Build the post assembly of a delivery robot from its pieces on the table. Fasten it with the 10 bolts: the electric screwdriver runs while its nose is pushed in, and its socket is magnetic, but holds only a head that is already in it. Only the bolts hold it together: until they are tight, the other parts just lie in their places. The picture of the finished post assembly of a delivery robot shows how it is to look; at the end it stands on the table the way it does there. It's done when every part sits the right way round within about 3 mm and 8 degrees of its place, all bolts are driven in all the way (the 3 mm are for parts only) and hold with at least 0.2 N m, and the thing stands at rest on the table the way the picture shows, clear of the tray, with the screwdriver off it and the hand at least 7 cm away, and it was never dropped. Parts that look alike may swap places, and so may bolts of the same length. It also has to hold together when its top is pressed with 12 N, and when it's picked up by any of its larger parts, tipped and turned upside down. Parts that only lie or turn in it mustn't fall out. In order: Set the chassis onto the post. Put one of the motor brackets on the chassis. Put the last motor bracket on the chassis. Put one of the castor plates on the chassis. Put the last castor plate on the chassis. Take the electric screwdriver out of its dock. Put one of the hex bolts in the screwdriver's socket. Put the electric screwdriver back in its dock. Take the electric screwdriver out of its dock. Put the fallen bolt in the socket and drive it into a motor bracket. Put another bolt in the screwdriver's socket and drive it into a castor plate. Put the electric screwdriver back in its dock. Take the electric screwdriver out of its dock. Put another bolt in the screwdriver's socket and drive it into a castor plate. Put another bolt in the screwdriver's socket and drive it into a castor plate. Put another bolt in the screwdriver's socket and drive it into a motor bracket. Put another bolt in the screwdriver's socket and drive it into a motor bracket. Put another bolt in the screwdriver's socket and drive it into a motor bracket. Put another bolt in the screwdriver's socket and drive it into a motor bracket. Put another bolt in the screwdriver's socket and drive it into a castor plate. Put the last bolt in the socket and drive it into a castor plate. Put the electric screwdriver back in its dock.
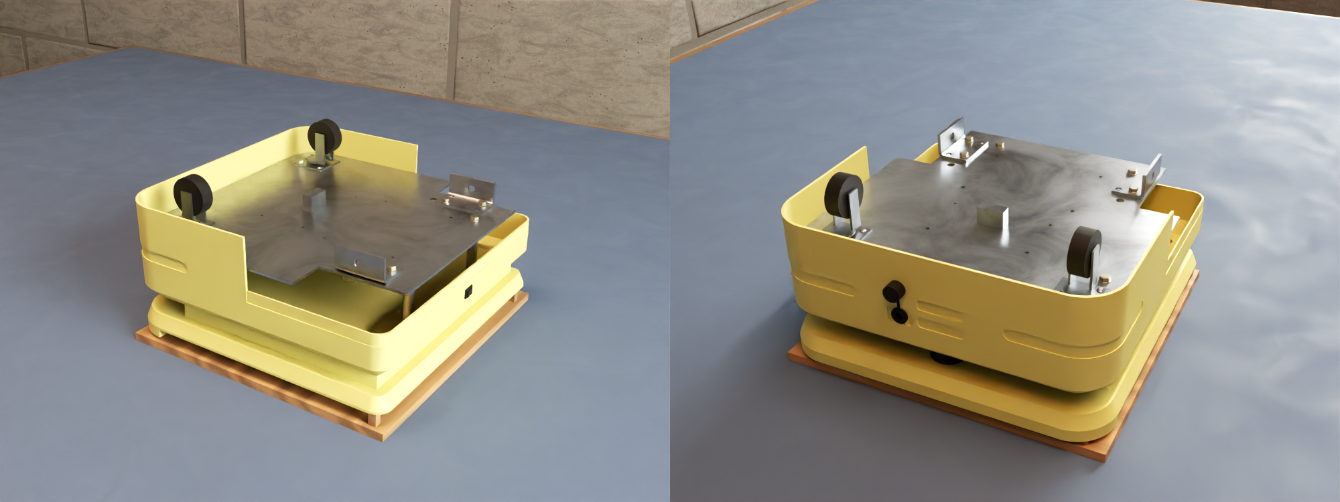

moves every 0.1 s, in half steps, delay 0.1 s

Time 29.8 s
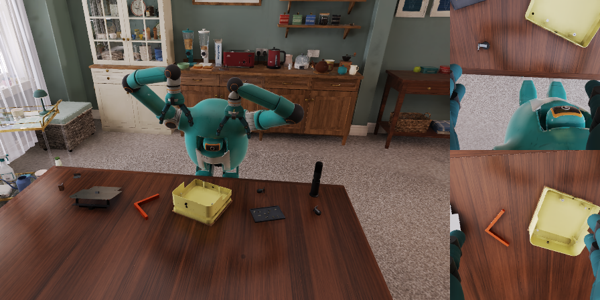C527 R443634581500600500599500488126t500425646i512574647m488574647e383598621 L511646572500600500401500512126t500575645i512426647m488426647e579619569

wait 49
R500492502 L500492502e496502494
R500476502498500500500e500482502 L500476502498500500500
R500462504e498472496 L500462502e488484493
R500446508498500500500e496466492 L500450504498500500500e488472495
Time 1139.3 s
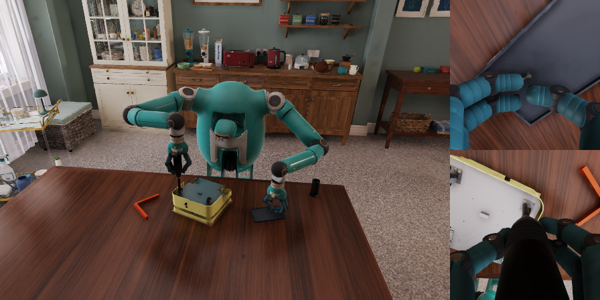C527 R449674534498600500400498501021t500481646i512522646m488516646e392626580 L561726530500600500417500556000t500508627i512491629m488491629e618666577

L500470500t500505504i500497503m500497503
L501484502
hold
L500498500
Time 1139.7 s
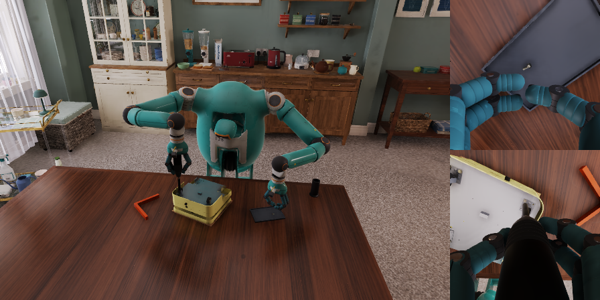C527 R449674534498600500400498501021t500481646i512522646m488516646e392626580 L561721530500600500417500556003t500510629i512491631m488490630e619664576

Lt500501500i500499500
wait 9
L500508500
L500518500
L497532499502502499500
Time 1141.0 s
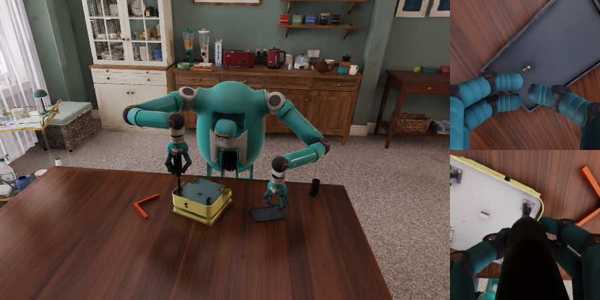C527 R449674534498600500400498501021t500481646i512522646m488516646e392626580 L561722530500600500417500556005t500512630i512489631m488489631e619664576

L496540500
L498534501
L501524502
L501514502
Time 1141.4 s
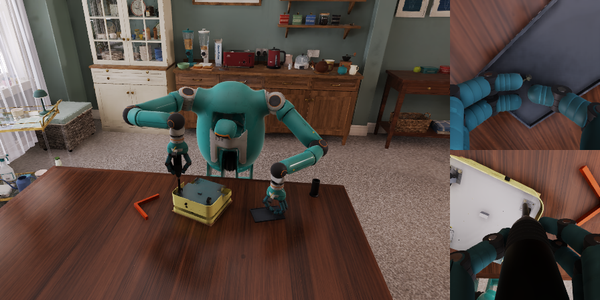C527 R449674534498600500400498501021t500481646i512522646m488516646e392626580 L560729529501600501418500557005t500512630i512489631m488489631e617667577

L500508500
L500504500
hold
hold
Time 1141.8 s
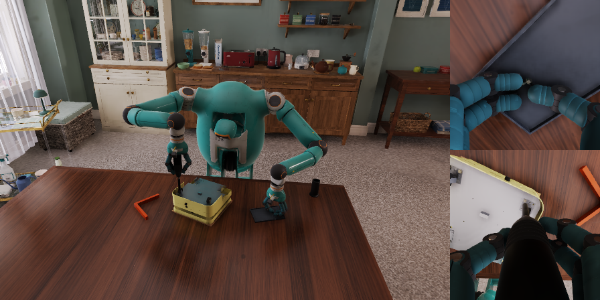C527 R449674534498600500400498501021t500481646i512522646m488516646e392626580 L560731530500600501418500557005t500512630i512489631m488489631e617668577

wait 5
L502500499
L502502499
hold
hold
L500502500
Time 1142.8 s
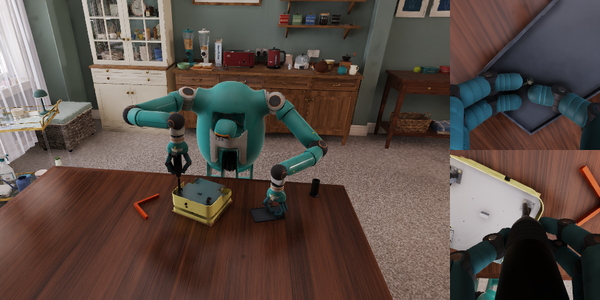C527 R449674534498600500400498501021t500481646i512522646m488516646e392626580 L560731530500600501418500557005t500512630i512489631m488489631e617668577

hold
Lt500498500i500502500m500502500
Lt500495500i500505500m500505500
hold
L498502501t500496500i500505500m500505500
Lt500499499i500501499m500501499
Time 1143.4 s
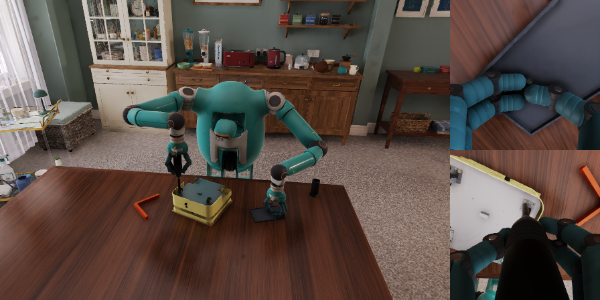C527 R449674534498600500400498501021t500481646i512522646m488516646e392626580 L560731529500600501418500557000t500507629i512494630m488494631e617668577

Lt500498499i500502499m500502499
hold
hold
hold
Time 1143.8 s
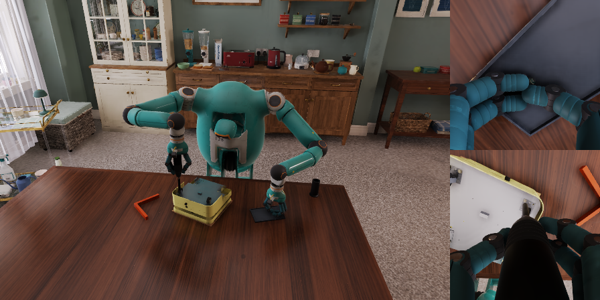C527 R449674534498600500400498501021t500481646i512522646m488516646e392626580 L560731530500600501418500557000t500506629i512495630m488495630e617668577

hold
hold
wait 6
Le481550528
Lt500498499
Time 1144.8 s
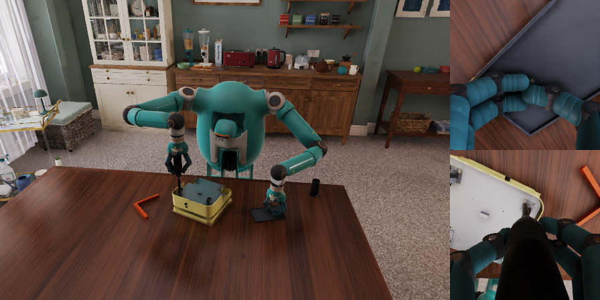C527 R449674534498600500400498501021t500481646i512522646m488516646e392626580 L560731529501600500418500557000t500506629i512495630m488495630e617668577

L502500504i500502499m500502499
L503492501
L502486499
L500478500
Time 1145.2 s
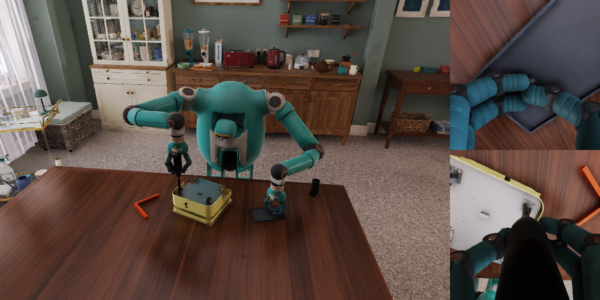C527 R449674534498600500400498501021t500481646i512522646m488516646e392626580 L560730530500600501418500557000t500505629i512496630m488496630e614674581

L500472500
L499472498
L499480498
L500488500
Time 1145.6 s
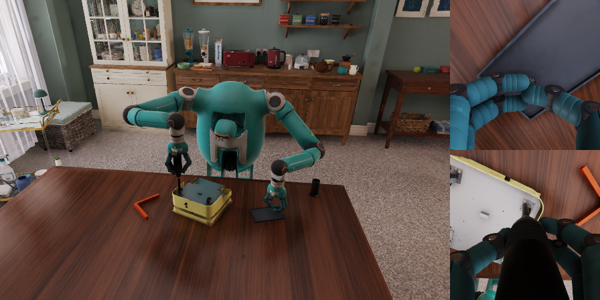C527 R449674534498600500400498501021t500481646i512522646m488516646e392626580 L560725529500600501418500557000t500505629i512496630m488496630e615672580

hold
hold
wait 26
R501498502 L500498500
R509498504 L500490500
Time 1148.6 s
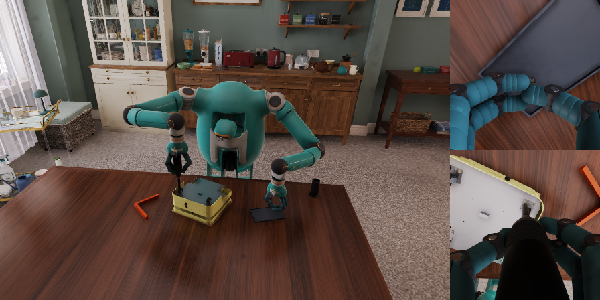C527 R449674534498600500400498501021t500481646i512522646m488516646e392626580 L560724529500600501418500557000t500505629i512496630m488496630e615672579

R522496509 L500476500
R544494516 L493460499496500505500
R561492523 L479448495491502509500
R573492528 L454456490487504518500
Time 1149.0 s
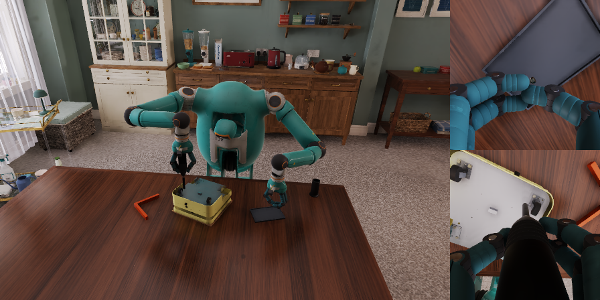C527 R456673537498600500400498501021t500481646i512522646m488516646e394626578 L559717529498600498418499557000t500505629i512496630m488496630e616670579

R575492529e543492465 L431472484480504531500
R575494529e545476466 L419480490477504539500
R580492529 L414478499477504543500
R581492530502500499500 L414484512480506549500
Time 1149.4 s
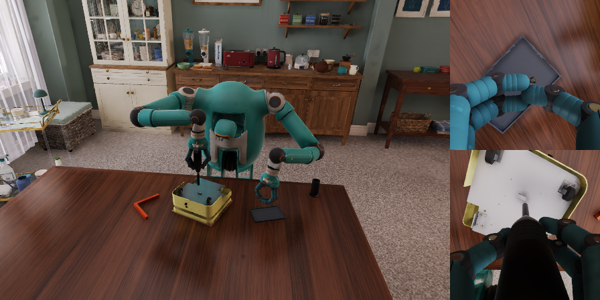C527 R473672543498600500400498501021t500481646i512522646m488516646e403624570 L543710526475595484421489560000t500505629i512496630m488496630e615673580

R579496531 L417496527484506553500
R580494529 L431502540489504557500
R580492529 L449504553493504562500
R581490526 L468506566498502562500
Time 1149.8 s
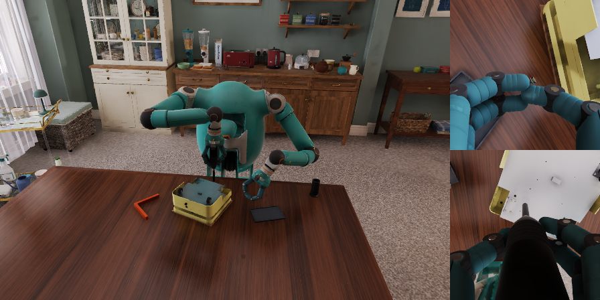C527 R491671550498600501400498501021t500481646i512522646m488516646e417624563 L525709533438575477433465565000t500505629i512496630m488496630e614684593

R580490524 L485506571502500562500
R578492525 L501512572506500560500
R577492528 L518518570510498560500
R581494530 L536512569512496559500
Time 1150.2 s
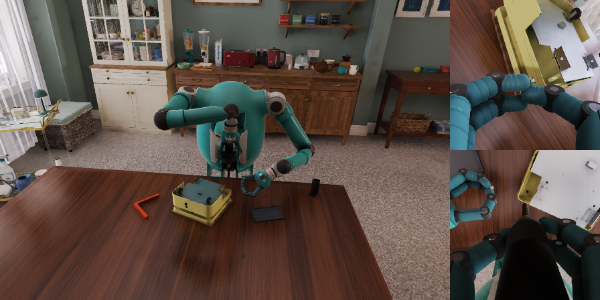C527 R508670556498600501400498501021t500481646i512522646m488516646e433622558 L523710549411541479456437564000t500505628i512496630m488496630e616692619

R580494529500500500500 L547500566513494556500
R574496525 L534490550511494548500
R564498524 L510482529508494537500
R544508516 L492486511504498521500t500498499
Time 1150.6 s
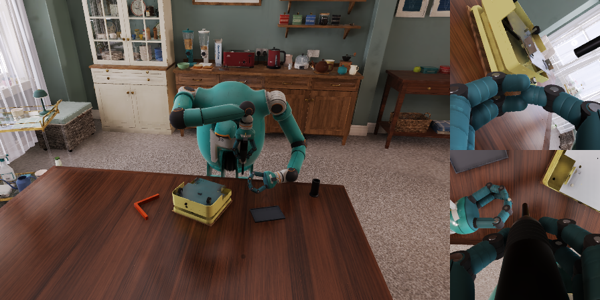C527 R525669562498600501400498501021t500481646i512522646m488516646e451621556 L530709561403506476481419556000t500505628i512496630m488496630e612695644

R522520507 L485492501
R508526503 L486496498
R503524501 Li500502499m500502499
R500518500 Lt500497498m500503499
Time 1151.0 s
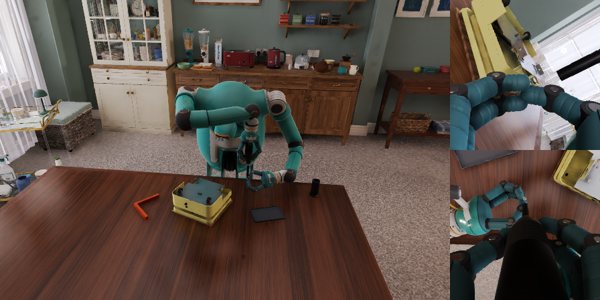C527 R530674563498600501400498501021t500481646i512522646m488516646e457622556 L528707561403501475485418555000t500505628i512496630m488496630e608696646

R497510499 Li500503499
R498504501 Lt500496498
Li500503498m500504498
hold
